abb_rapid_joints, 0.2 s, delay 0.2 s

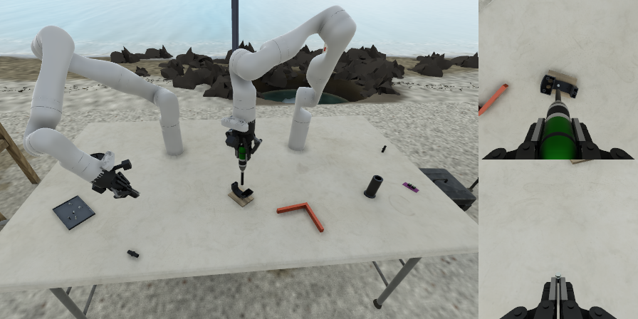R joints -54 51 -40 92 3 65 126, 455 -422 102, -13 54 -83, 96 28 3, 2. L joints 15 38 -52 81 31 76 146, 419 -12 236, 1 1 -100, -57 -82 -1, 30. Camera 1085 -98 741, -78 9 -62, 9 100 2
T_ROB_R: MoveAbsJ [-53.8,51.3,-39.9,92.3,3.4,64.8,125.8], vmax, fine, tool0;
T_ROB_R: g_MoveTo 2.0;
T_ROB_L: MoveAbsJ [14.7,38.3,-52.3,80.7,30.8,75.9,146.5], vmax, fine, tool0;
T_ROB_L: g_MoveTo 30.4;

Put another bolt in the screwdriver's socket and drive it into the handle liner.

T_ROB_R: MoveAbsJ [-50.8,58.7,-44.5,92.5,-5.1,65.8,123.4], vmax, fine, tool0;
T_ROB_R: g_MoveTo 0.0;
T_ROB_L: MoveAbsJ [17.1,38.7,-51.2,76.6,30.2,78.7,143.5], vmax, fine, tool0;
T_ROB_L: g_MoveTo 20.6;
